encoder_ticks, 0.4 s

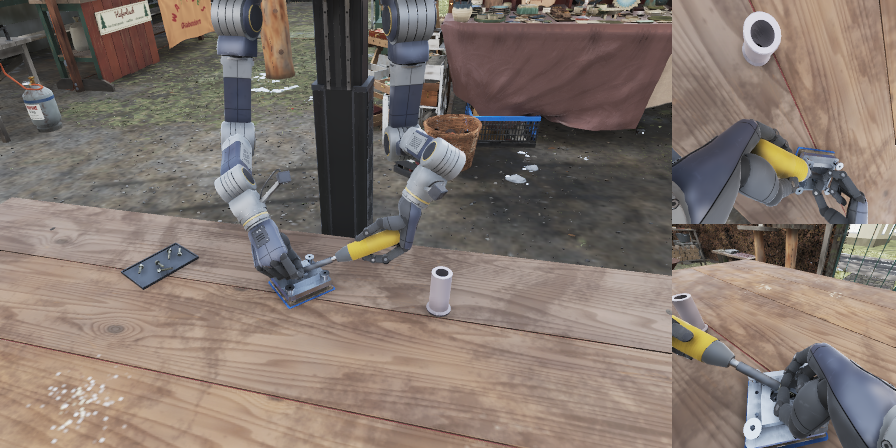R joints 6 15 -31 76 39 -50 4, 479 57 37, -19 51 -84, 94 34 0, 0, tips 18 40 106, 20 54 108, 7 45 63, -10 44 56, -21 42 51. L joints 28 2 -5 100 36 -94 82, 432 185 94, 31 -89 -32, -13 -38 92, 24, tips 16 -27 124, 24 -66 125, 6 -66 124, -10 -43 56, -21 -42 51. Torso joints 620. Base. Camera 1216 359 662, -81 -24 -54, -26 96 -4
2113,2224,1696,2913,2487,1476,2093,0,18,40,106,20,54,108,7,45,63,-10,44,56,-21,42,51,2370,2070,1992,3189,2454,982,2982,24,16,-27,124,24,-66,125,6,-66,124,-10,-43,56,-21,-42,51,620,0,0,2048

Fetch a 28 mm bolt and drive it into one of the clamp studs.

2111,2223,1694,2912,2487,1478,2093,0,19,45,103,20,48,104,7,44,64,-10,44,56,-21,42,51,2369,2070,1991,3186,2459,984,2981,9,19,-53,115,21,-50,120,5,-51,117,-11,-43,56,-21,-42,51,620,0,0,2048
